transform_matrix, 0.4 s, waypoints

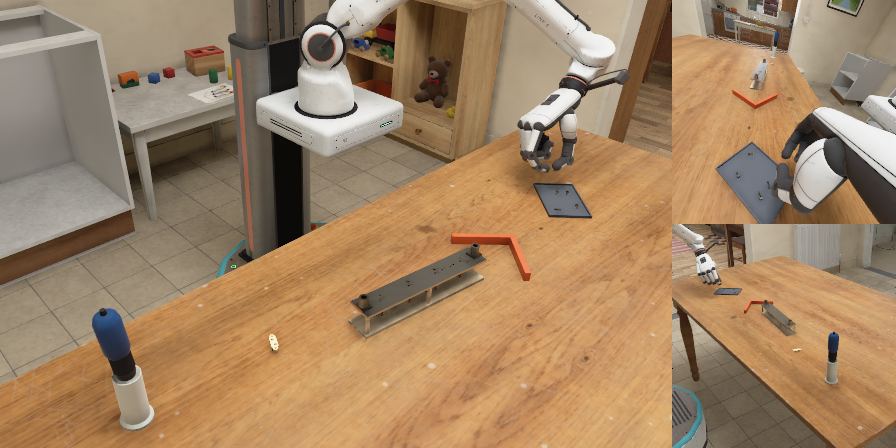R 633 186 58, 32 -17 -93, -42 -91 2, 0, tips 24 51 155, 26 83 156, 9 62 105, -14 57 94, -31 55 84. Base. Camera 1175 -1041 717, -60 58 -55, 69 72 1
matrix: 0.846 -0.425 0.323 0.633 -0.388 -0.905 -0.174 0.186 0.367 0.022 -0.930 0.058; gripper: 0.000; thumb: 0.024 0.051 0.155; index: 0.026 0.083 0.156; middle: 0.009 0.062 0.105; ring: -0.014 0.057 0.094; little: -0.031 0.055 0.084
base: 0.000 0.000 0.000

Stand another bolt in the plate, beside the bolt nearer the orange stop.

matrix: 0.664 -0.637 0.391 0.634 -0.562 -0.771 -0.299 0.210 0.492 -0.021 -0.870 0.038; thumb: 0.024 0.051 0.154; middle: 0.009 0.062 0.106; ring: -0.014 0.057 0.093; little: -0.030 0.056 0.084
